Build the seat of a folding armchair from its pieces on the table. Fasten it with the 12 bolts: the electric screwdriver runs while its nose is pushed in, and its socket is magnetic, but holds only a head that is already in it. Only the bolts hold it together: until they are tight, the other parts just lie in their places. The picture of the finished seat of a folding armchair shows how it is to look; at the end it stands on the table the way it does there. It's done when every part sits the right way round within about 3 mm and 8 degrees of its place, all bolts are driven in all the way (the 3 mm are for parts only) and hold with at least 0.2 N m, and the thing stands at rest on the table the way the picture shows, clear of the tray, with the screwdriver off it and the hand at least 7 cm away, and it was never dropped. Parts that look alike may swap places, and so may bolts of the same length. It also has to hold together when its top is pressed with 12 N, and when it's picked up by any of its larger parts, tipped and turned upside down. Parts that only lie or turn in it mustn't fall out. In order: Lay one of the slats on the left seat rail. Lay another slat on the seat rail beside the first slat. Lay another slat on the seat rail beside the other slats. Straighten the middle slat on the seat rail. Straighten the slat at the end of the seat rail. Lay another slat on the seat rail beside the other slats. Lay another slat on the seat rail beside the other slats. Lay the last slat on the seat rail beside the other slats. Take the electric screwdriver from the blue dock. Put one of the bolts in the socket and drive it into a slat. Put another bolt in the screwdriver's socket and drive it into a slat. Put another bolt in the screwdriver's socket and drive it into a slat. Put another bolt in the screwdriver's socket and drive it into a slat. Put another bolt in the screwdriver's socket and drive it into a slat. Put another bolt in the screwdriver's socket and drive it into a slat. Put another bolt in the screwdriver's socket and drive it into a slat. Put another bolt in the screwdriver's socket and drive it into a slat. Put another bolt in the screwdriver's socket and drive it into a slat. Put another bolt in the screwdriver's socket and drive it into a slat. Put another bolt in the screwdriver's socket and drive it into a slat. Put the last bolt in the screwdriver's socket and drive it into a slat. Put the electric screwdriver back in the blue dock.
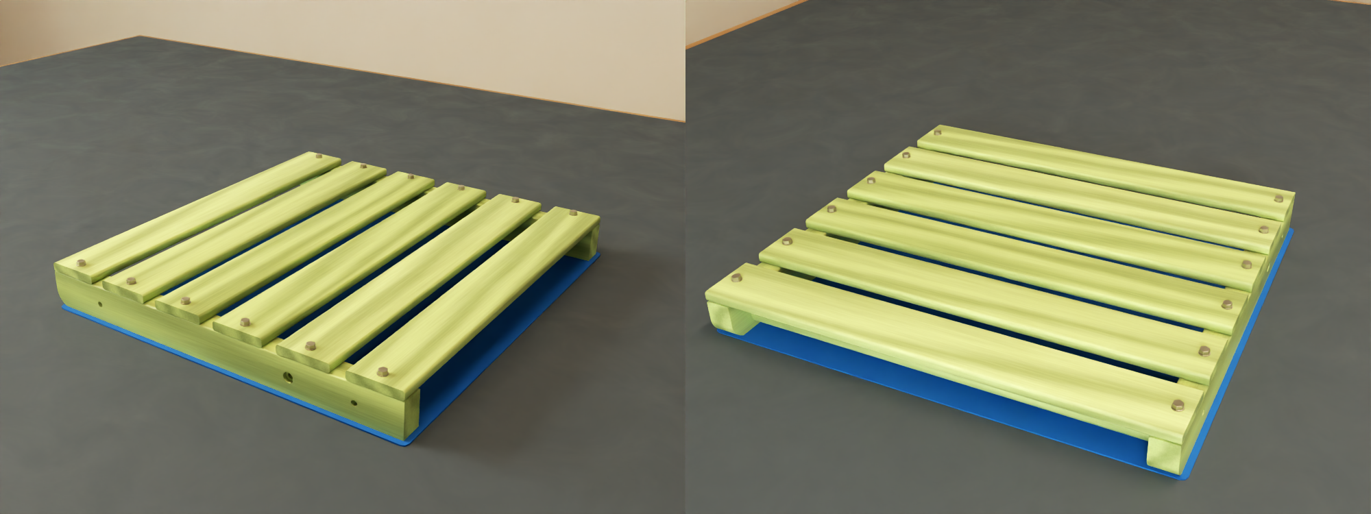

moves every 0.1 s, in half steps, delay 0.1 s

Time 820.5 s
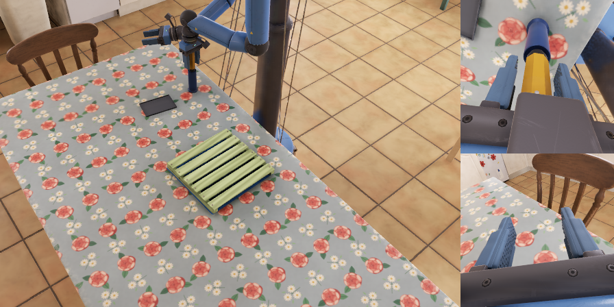C547 R402810720402517497497500600058e512756762 L462816677502600498572500570058e531759639

hold
hold
hold
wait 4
L500490500
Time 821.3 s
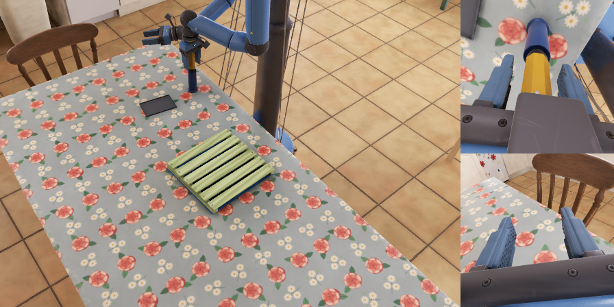C547 R402810720402517497497500600058e512756762 L462816677502600498572500570058e531759639

L499470502
L503456497
L517452484
L535454467
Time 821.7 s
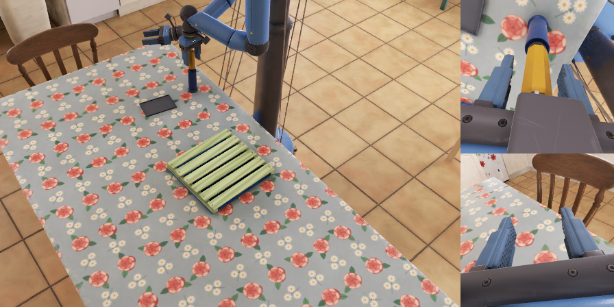C547 R402810720402517497497500600058e512756762 L464807675502600498572500570058e532759639

L552462447
L555470442
L543482455
L525490474
